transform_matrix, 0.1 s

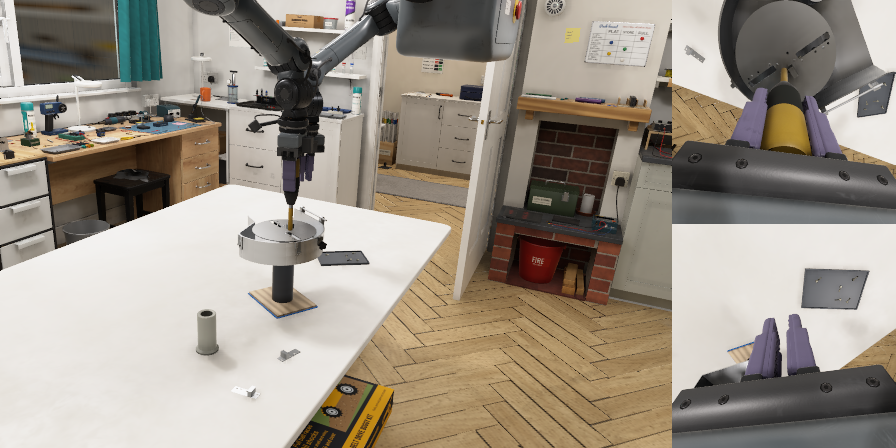R 451 -243 252, 0 0 -100, -65 -76 0, 13. L 344 28 308, -1 0 -100, 27 -96 0, 36. Base. Camera -260 1127 652, 38 -86 -33, -91 -42 6
right matrix: 0.764 -0.645 0.004 0.451 -0.645 -0.764 -0.001 -0.243 0.004 -0.002 -1.000 0.252; gripper: 0.013
left matrix: 0.963 0.269 -0.011 0.344 0.269 -0.963 0.000 0.028 -0.011 -0.003 -1.000 0.308; gripper: 0.036
base: 0.000 0.000 0.000

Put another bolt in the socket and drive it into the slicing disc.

left matrix: 0.964 0.267 -0.006 0.344 0.267 -0.964 -0.001 0.028 -0.006 -0.001 -1.000 0.304; gripper: 0.027
